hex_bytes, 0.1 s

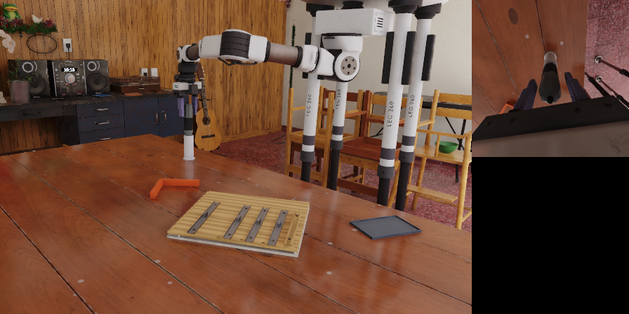R -187 247 1546, 1 100 -1, 68 0 73, 56. Base. Camera 439, 0 27 96, 100 -2 0

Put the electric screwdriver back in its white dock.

7FE7FE7198008008007E9800800800
